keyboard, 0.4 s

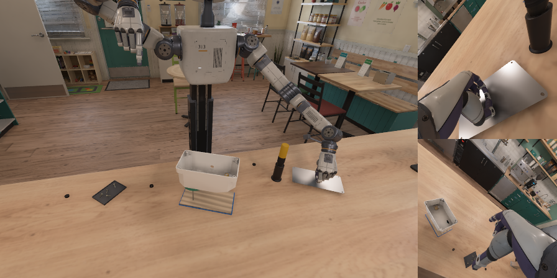R -215 145 686, 0 100 0, 24 0 -97, 72, tips 15 -12 123, 15 105 124, 6 44 74, -10 40 66, -22 39 59. L 523 676 706, 0 100 0, 33 0 94, 6, tips 18 -32 107, 18 -60 109, 7 -45 63, -10 -43 56, -22 -42 51. Base. Camera 687, 1 55 84, 100 -2 0

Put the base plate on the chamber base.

L> r25 s1 x6 index 1 0 -1
